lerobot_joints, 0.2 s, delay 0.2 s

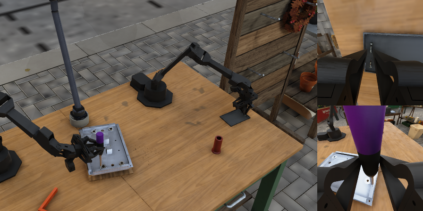R joints 27 7 112 84 52 70, 397 -117 961, 9 92 -37, 100 -9 0, 31. L joints -33 35 78 -9 61 143, 480 779 784, 2 18 -98, -13 -98 -18, 12. Camera 1455 -764 2194, -58 52 -63, 63 77 7
{"right_j1.pos": 27.3, "right_j2.pos": 6.7, "right_j3.pos": 111.5, "right_j4.pos": 83.6, "right_j5.pos": 51.9, "right_j6.pos": 70.5, "right_grip.pos": 47, "left_j1.pos": -33.4, "left_j2.pos": 34.8, "left_j3.pos": 77.9, "left_j4.pos": -8.8, "left_j5.pos": 60.9, "left_j6.pos": 142.9, "left_grip.pos": 18}

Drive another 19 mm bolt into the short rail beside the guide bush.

{"right_j1.pos": 27.1, "right_j2.pos": 7.4, "right_j3.pos": 112.0, "right_j4.pos": 84.2, "right_j5.pos": 51.9, "right_j6.pos": 68.9, "right_grip.pos": 32, "left_j1.pos": -33.4, "left_j2.pos": 35.1, "left_j3.pos": 78.3, "left_j4.pos": -8.7, "left_j5.pos": 59.4, "left_j6.pos": 142.5, "left_grip.pos": 18}
